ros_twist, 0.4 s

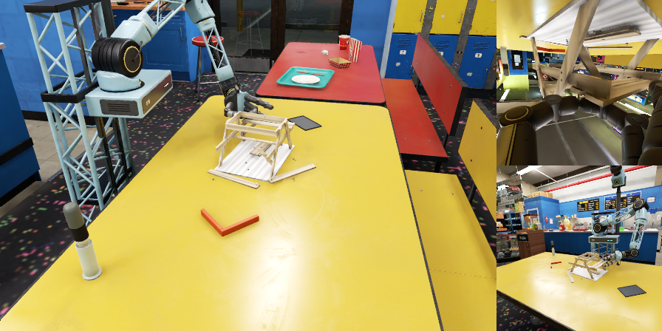R 502 137 126, 39 -91 -14, 92 39 -1, 0, tips 0 -13 158, 30 111 167, 0 10 160, -30 111 168. Base. Camera 729 -1325 729, -13 86 -49, 99 14 -1

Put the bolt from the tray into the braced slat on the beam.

twist: {linear: {x: 0.000, y: 0.001, z: -0.006}, angular: {x: 0.00, y: 0.00, z: 0.00}}
gripper: {position: 0.000}
thumb: {thumb_x: 0.000, thumb_y: 0.000, thumb_z: 0.000}
index: {index_x: 0.000, index_y: 0.000, index_z: 0.000}
middle: {middle_x: 0.000, middle_y: 0.000, middle_z: 0.000}
ring: {ring_x: 0.000, ring_y: 0.000, ring_z: 0.000}
cmd_vel: {linear: {x: 0.000, y: 0.000}, angular: {z: 0.000}}
